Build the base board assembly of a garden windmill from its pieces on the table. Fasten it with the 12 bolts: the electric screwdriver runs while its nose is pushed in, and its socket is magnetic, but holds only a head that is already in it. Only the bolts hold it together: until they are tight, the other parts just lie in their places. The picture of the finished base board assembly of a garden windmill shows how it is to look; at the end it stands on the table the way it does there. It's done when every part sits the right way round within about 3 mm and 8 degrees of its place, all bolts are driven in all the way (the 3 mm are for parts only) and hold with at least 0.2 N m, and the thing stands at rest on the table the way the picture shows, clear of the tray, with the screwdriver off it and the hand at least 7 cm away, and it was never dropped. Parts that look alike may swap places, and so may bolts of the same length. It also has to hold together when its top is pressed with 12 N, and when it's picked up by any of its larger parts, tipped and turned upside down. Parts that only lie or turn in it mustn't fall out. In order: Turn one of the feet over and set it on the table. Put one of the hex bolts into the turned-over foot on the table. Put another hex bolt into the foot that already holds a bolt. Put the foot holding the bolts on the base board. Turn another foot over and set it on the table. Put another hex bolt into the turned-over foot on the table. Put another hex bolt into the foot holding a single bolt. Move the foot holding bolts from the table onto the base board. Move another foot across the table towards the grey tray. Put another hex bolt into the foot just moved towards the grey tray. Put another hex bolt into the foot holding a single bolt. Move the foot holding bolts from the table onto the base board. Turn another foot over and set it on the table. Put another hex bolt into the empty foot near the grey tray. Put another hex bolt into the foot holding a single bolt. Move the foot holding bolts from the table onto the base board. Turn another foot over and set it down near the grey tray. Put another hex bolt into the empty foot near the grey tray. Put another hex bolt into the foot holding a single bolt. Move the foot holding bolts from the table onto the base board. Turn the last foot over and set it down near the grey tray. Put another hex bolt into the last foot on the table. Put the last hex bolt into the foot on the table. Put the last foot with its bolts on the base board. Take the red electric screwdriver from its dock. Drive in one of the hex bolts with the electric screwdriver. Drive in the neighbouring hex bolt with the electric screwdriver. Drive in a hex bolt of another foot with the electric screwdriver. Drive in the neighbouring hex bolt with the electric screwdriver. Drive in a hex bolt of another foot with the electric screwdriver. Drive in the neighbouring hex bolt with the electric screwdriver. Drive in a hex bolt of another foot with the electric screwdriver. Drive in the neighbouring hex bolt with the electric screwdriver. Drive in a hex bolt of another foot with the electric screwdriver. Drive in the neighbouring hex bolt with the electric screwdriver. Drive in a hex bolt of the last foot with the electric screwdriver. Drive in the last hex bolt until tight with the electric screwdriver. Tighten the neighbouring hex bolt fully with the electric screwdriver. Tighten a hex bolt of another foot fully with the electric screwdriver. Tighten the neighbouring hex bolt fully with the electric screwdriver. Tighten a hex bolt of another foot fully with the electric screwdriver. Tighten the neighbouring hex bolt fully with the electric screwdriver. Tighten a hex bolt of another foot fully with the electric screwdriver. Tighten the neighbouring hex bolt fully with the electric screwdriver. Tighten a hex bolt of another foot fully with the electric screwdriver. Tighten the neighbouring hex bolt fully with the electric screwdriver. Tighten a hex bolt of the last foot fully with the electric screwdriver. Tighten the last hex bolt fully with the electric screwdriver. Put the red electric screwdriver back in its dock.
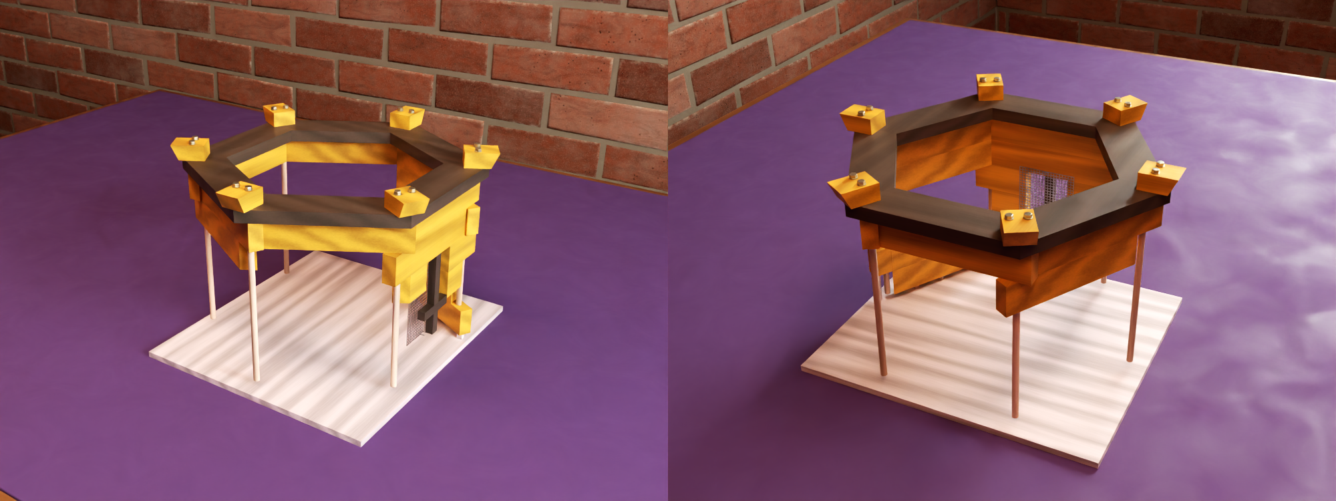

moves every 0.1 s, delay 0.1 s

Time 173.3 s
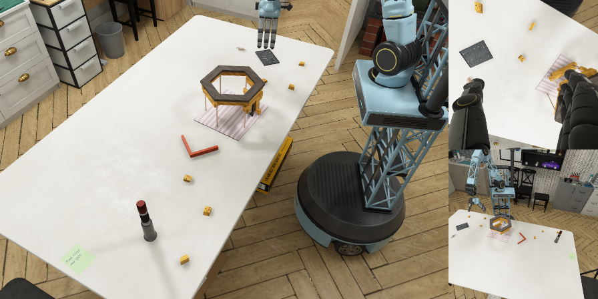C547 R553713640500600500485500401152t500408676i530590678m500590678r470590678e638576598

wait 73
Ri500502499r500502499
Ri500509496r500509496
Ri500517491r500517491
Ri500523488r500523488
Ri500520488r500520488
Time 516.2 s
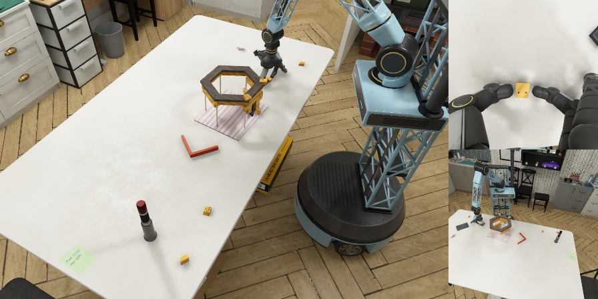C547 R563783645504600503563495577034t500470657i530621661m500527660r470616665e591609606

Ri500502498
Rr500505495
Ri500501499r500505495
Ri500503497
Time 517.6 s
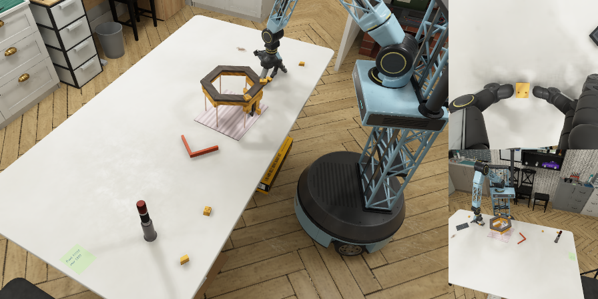C547 R563783645504600503563495577034t500470657i530622659m500527660r470615665e591609606

hold
Rr500505496
Rr500505496
Rr500505496
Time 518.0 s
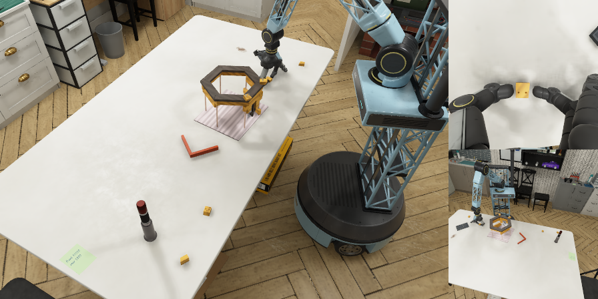C547 R563783645504600503563495577034t500470657i530622659m500527660r470619662e591609606

Rr500504496
Rr500503497
hold
hold
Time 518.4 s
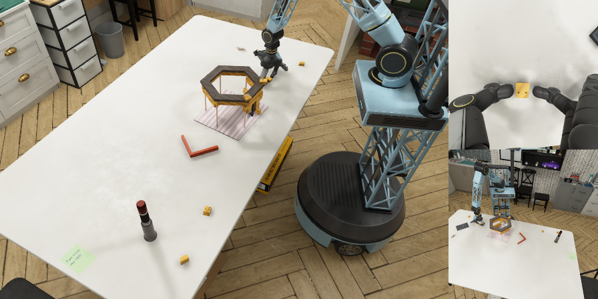C547 R563783645504600503563495577034t500470657i530622659m500527660r470624657e591609606

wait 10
R500498501
R500492502
R500486506500502500500t500503500i500502498m500497500
R501484513500507500500t500507500m500494500
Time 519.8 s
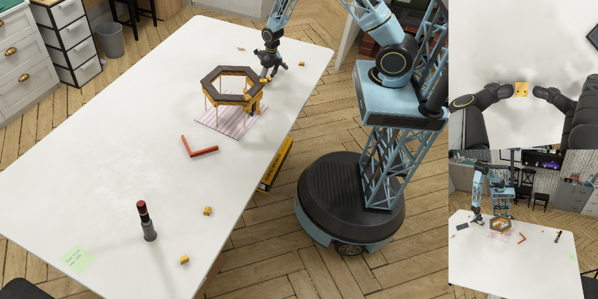C547 R563781645504600503563495577034t500470657i530622659m500527660r470624657e591608605

R502486521500515500500t500510500m500491500
R504489527500524500500t500503500i500503497m500497500e504499506
R505491528500529500500i500501499m500498499r500497503
R505493529500531500500t500499499i500499501m500498499r500493506
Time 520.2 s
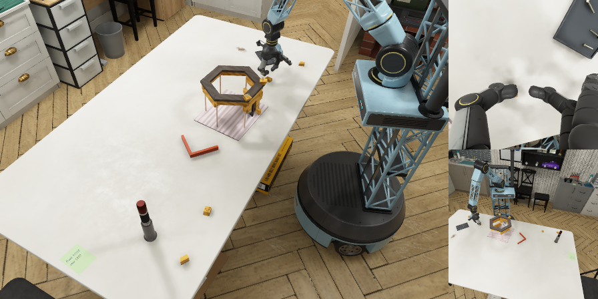C547 R565776655504600502581495558020t500477658i530621660m500521660r470625657e594606606

R504494526500532500500i500498502m500498499
R502495524500532500500t500501500i500498501r500495504
R502495523501532501500t500501500i500498501m500498500r500495504
R503495522501532500500i500498501r500495504
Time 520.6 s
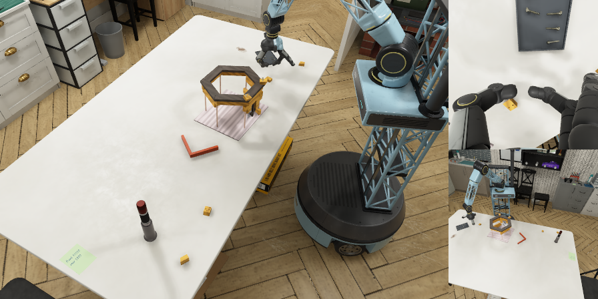C547 R566773665504600500599496515019t500477657i530618663m500519659r470618663e592608607

R503496522500532500500t500501500i500494504
R502497522500532500500t500502500m500499500
R502497523501532500500i500495504m500499500
R503497522501531500500m500499500e494510504
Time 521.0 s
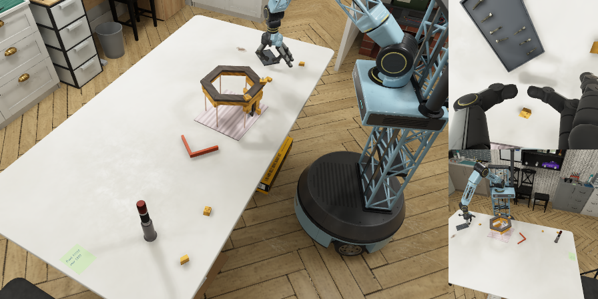C547 R567772675504600498594496467016t500478657i530612666m500517659r470613666e589612607

R503498522500531500500t500502500m500499500
R504497524500532500500m500499500
R503498525501532500500m500499500
R503497528501532500500m500498500
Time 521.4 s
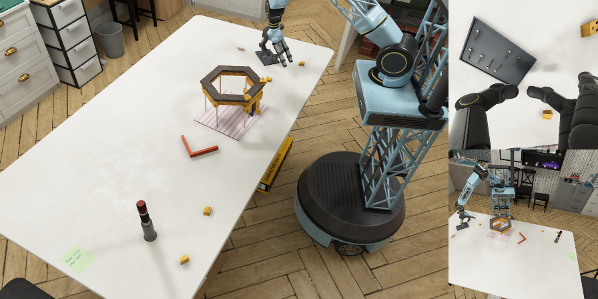C547 R569771684503600497569496428013t500480657i530611668m500516659r470613666e586617609

R504499529500530500500t500501500
R504500528500525500500
R504503523501518500500t500502500m500499500
R502507516501509501500m500499500
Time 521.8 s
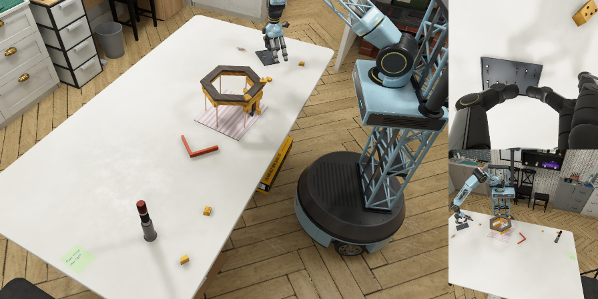C547 R570770696502600496535496406011t500480658i530611668m500515659r470613666e582623612

R501508509m500499500
R500504504t500502499m500499500
Rm500499500
Rt500501500i500513490m500501501r500510491
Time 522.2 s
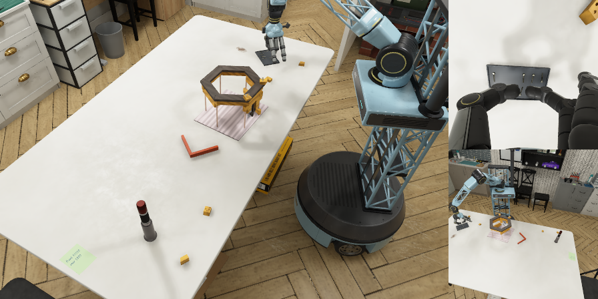C547 R571773699501600497531497405008t500482657i530611668m500514659r470613666e582627616

hold
Ri500511491r500510492
hold
Ri500502498
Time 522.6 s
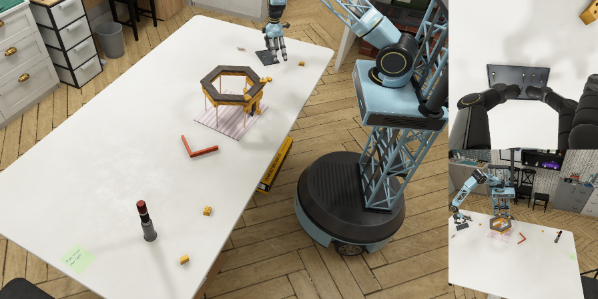C547 R571773699501600497531497405009t500483657i530623659m500514660r470624657e582627616

hold
R501500500
Ri500503497
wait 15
R501502500
R503507500498501499500
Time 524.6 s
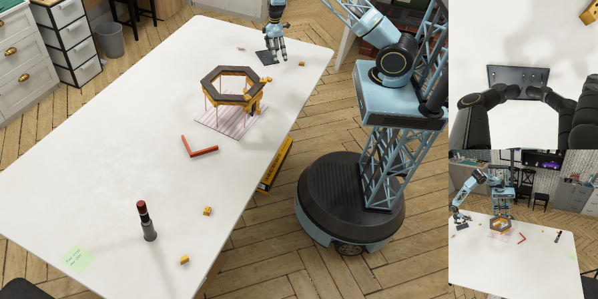C547 R571773699501600497531497405009t500483657i530622659m500514660r470625657e582627616

R505511501497501498500
R506514502496500498500
R505513501495500499500
R503512500496500499500
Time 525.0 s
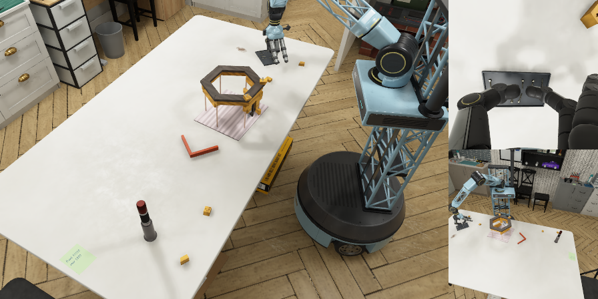C547 R573777700503600492530492405009t500483657i530622659m500514660r470625657e581631618

R501509501497500499500
R500507500
R501506500499501500500
R500504500499500500500
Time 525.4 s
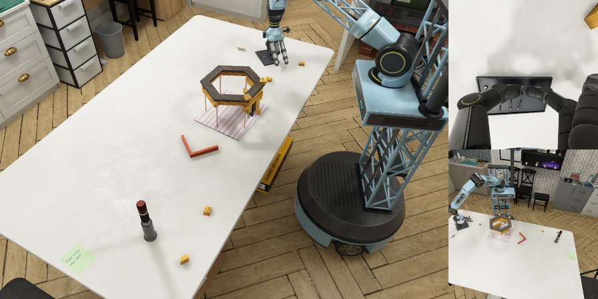C547 R574781700504599488530487405009t500483657i530622659m500514660r470625657e581635622

R499503500499500500500
R499502500
R500501500
hold
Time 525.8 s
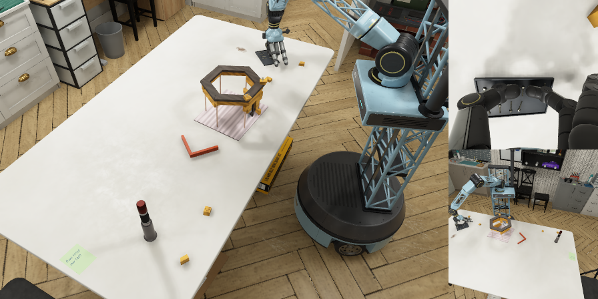C547 R573782700504599487529486405009t500483657i530622659m500514660r470625657e581637623

hold
hold
R500500500
hold
hold
hold
hold
Rt500500501
hold
R501500500
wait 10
Rt500503500i500503498m500497500
Rt500505500m500496501
Rm500496500
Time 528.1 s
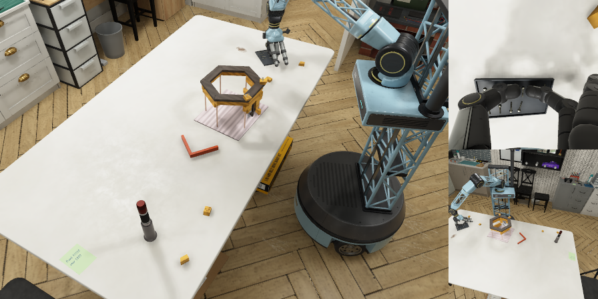C547 R574783700504599487529487405004t500485658i530623658m500513660r470625657e581637623

Rt500504500m500495500
Rt500504500m500495500
Rt500499500m500499500
Rt500501499i500497503m500497498r500498502
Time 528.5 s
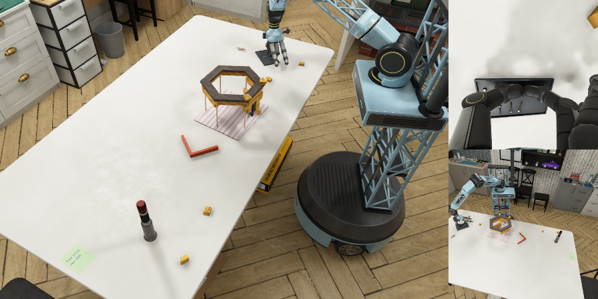C547 R574782700504599487529486405000t500488659i530624657m500510661r470625657e581637623

Ri500494505r500496504
Rt500503499i500493506m500496498r500494505
Ri500493506r500495504
Ri500493506r500496503
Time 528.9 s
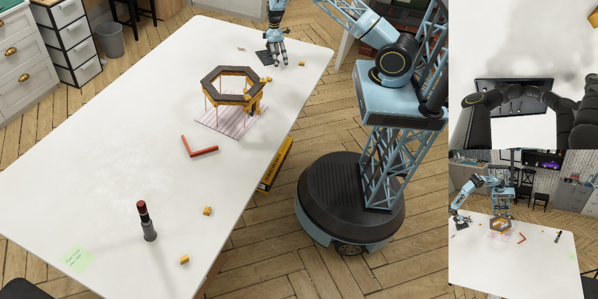C547 R574783700504599487529487405000t500487658i530618663m500510661r470619662e581637623

Ri500495504r500495503
Ri500499500r500495504
Ri500502498r500494504
hold
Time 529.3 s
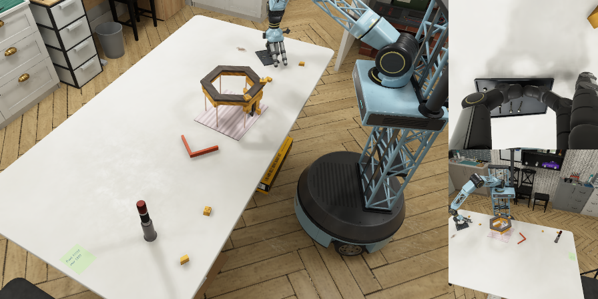C547 R574782700504599487529487405000t500488658i530611668m500510661r470613666e581637623

Rt500503498i500505496m500495497
R500497500i500503497m500494497r500496502
R500493500i500502499r500494504
R500489500i500501499r500493504
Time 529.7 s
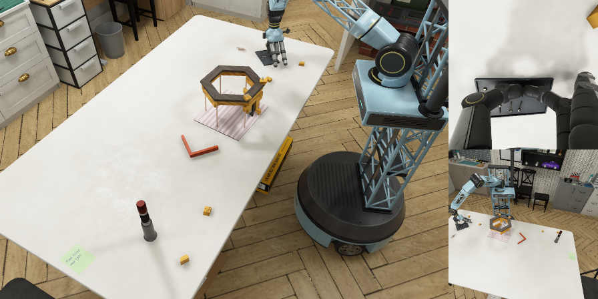C547 R574782700504599487529486405000t500487658i530610669m500510661r470609669e581637623

R500488499r500494504
Rr500495502
R500498500i500496502
Ri500494504r500498501
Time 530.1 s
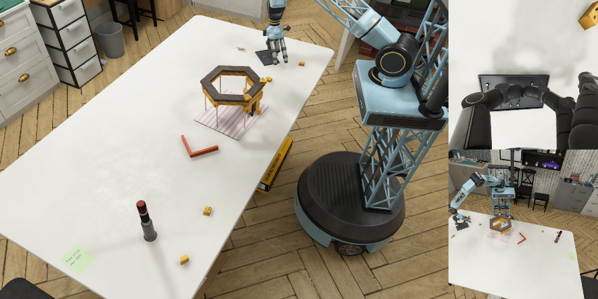C547 R574778700504599487529487405000t500487658i530612667m500510661r470601673e582634622

Ri500494504
Ri500494503
Ri500497501
Ri500498501
Ri500497501
hold
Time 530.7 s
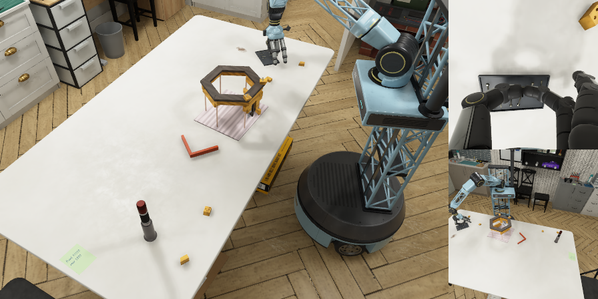C547 R574778700504599487529486405000t500487658i530601673m500510661r470600674e582634622

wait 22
R500496500500499500500
R500490500500497500500
R500482500500492500500
R501474499500483500500
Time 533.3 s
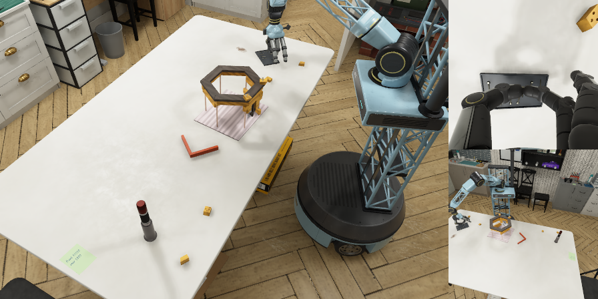C547 R574775700505599487535487407000t500487658i530600673m500510661r470600674e583632621

R501469499500475500500
R500468499500470500500
R500470500500468499500
R500472500500468499500
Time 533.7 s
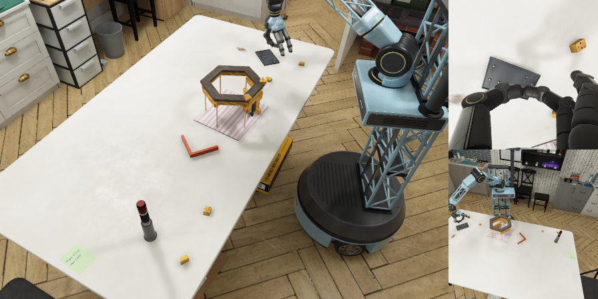C547 R574763700508599490565487425000t500487658i530600673m500510661r470600674e585624618

R500474499500468499500
R499475499499468500500e514478494
R499476499499467500500
R500477500500468500500
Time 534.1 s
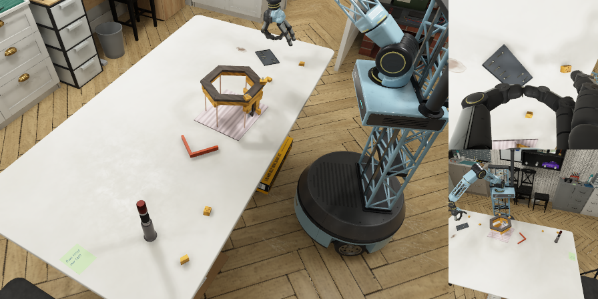C547 R574752699512599495592487463000t500487658i530600673m500510661r470600674e590615614

R499479499500468500500
R499479499500468500500
R499479499501468500500
R499478497502468500500
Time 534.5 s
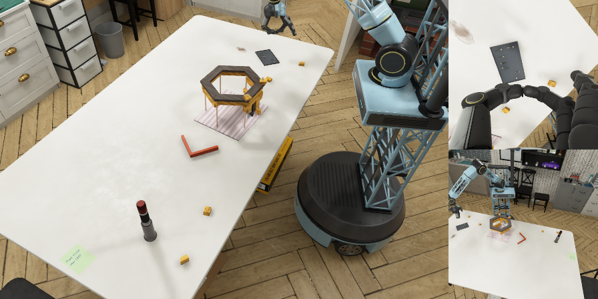C547 R574743699513599501599487510000t500487658i530600673m500510661r470600674e596607612

R499478495503468501500
R500479495504468502500
R501481495505469503500
R500483493505471504500e532475493
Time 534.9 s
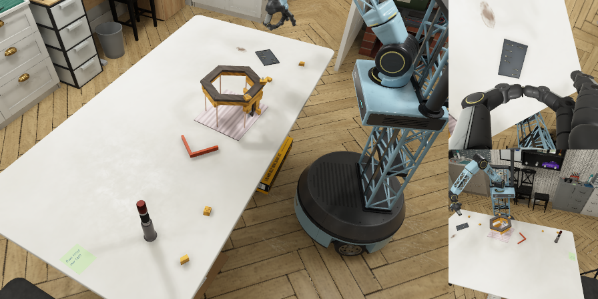C547 R573734698507599513581487558000t500487658i530600673m500510661r470600674e607594606

R499485491504473504500
R500488491503476504500
R500492490503479504500
R500494490502481505500
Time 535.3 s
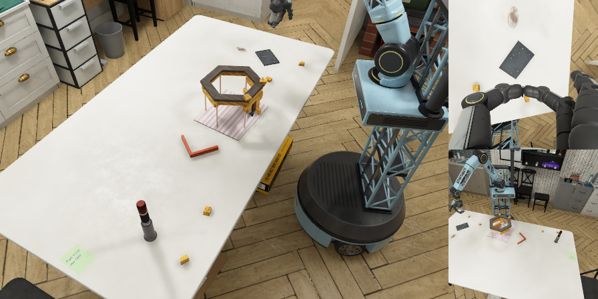C547 R573729695497598519558486580000t500487658i530600673m500510661r470600674e617588604

R500495490502483505500
R499497490501484505500
R498499490501484504500
R499500491501485504500
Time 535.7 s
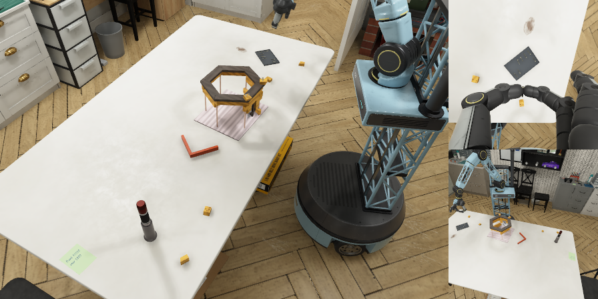C547 R572727690485597520534486593000t500487658i530600673m500510661r470600674e629582605

R499501491500486505500
R499501492500487505500
R499502493500487505500
R499502492500488504500
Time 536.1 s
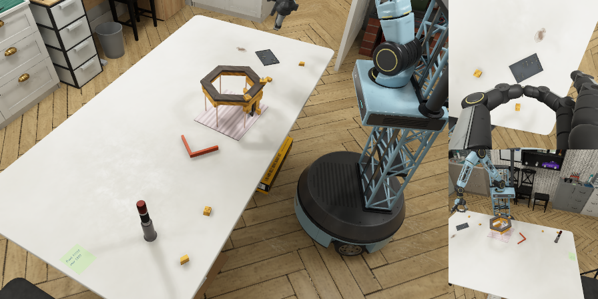C547 R571728687476596517518487597000t500487658i530600673m500510661r470600674e636581607

R500503492500488504500
R499503493499488505500
R500504494499489505500
R500504494499489504500
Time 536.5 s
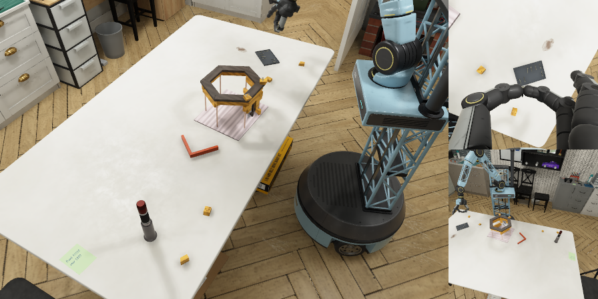C547 R571729683467594512499487599000t500487658i530600673m500510661r470600674e646581613

R500504494499489504500
R499504494499489505500
R500504494498490505500
R500504494498490504500
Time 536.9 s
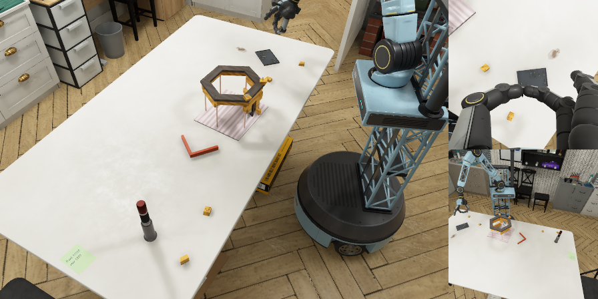C547 R570730681461592506486487598000t500487658i530600673m500510661r470600674e651583618

R499504494498489504500
R499504495499489505500
R499505494498489505500
R499505493498489505500
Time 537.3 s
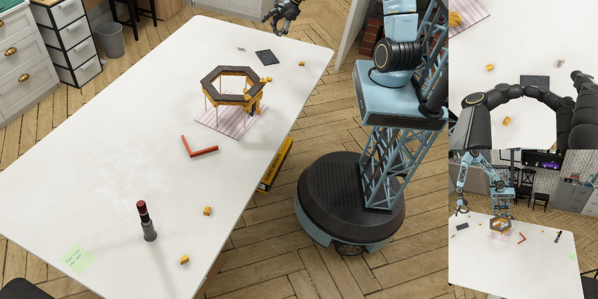C547 R570732678455589498472488595000t500487658i530600673m500510661r470600674e659586625

R498505493497489505500e521515523
R498505494497489505500
R499506494497488505500
R498507493497488505500
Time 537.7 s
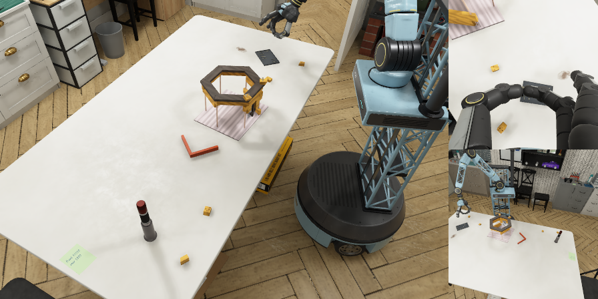C547 R569734675451586488457488590000t500487658i530600673m500510661r470600674e666591633

R498507492496487506500
R498507492495487506500
R498508491495487506500
R497508490495487506500
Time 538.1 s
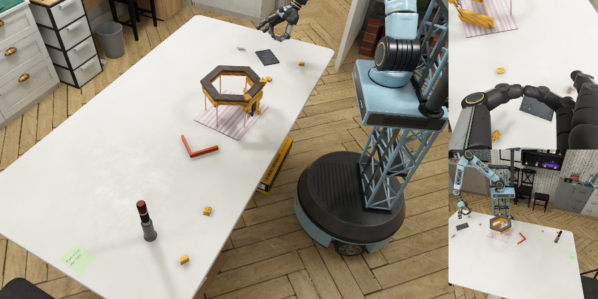C547 R568737671448580472440489579000t500487658i530600673m500510661r470600674e674602644

R498509489494486506500
R498510490493486506500
R497512488492487507500
R496513485491491507500
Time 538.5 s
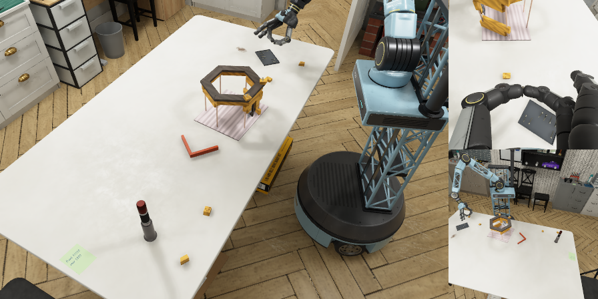C547 R567741667448574457428489568000t500487658i530600673m500510661r470600674e676610652

R496515483489494508500
R496517481488497509500
R497521480487498510500e513546525
R497524477485499511500e505547524
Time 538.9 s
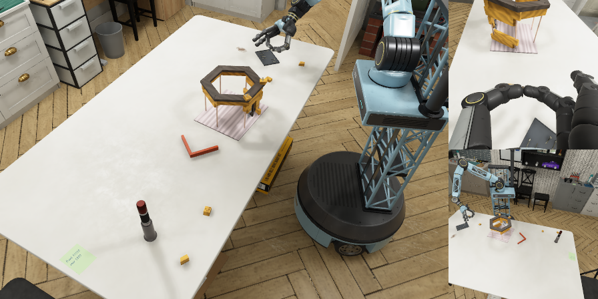C547 R565747659444559442423490564000t500487658i530600673m500510661r470600674e680626662

R496530476484499511500e496550523
R495536477484498511500e489554522
R497540481486498511500e488558520
R498540486488499509500
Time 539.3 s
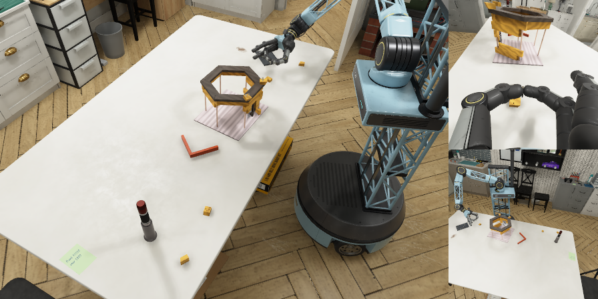C547 R563760649438535430423492563000t500487658i530600673m500510661r470600674e680646672

R499536492491500506500
R499527497495500503500
R500517499
hold
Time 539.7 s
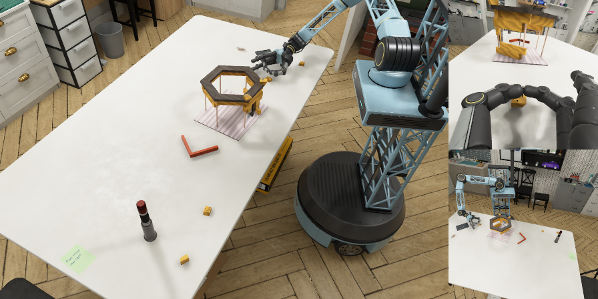C547 R562773647437522426423492564000t500487658i530600673m500510661r470600674e678668677

hold
hold
hold
R500500500
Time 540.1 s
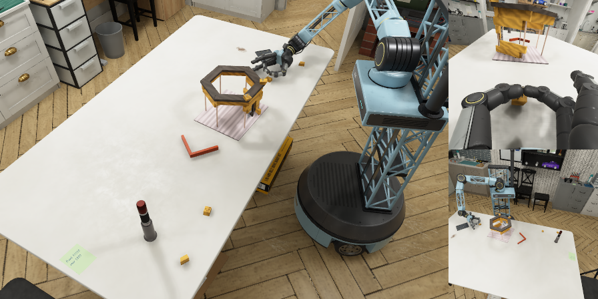C547 R562774646436523426423493564000t500487658i530600673m500510661r470600674e678669678

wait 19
R500500499
R500500497
R500500495
R500500495
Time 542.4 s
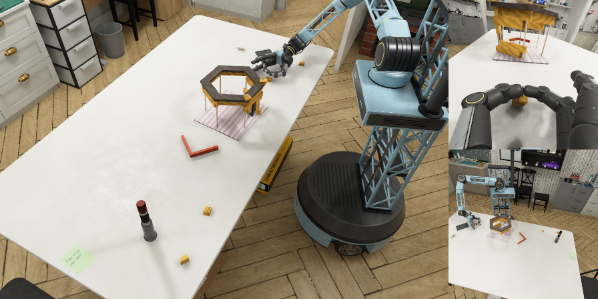C547 R562774646436523426423493564000t500487658i530600673m500510661r470600674e678669678

R500501495
R500501495
R500501495
R500501497
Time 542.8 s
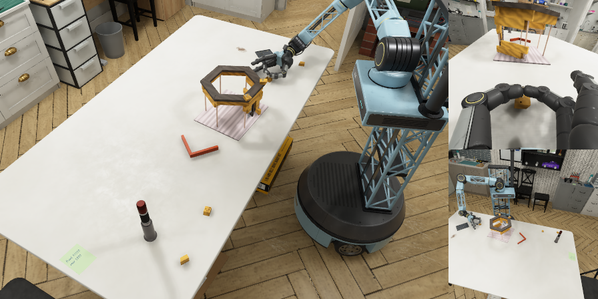C547 R562774643436523426423492564000t500487658i530600673m500510661r470600674e678669678

R500502498
R500502499
hold
hold
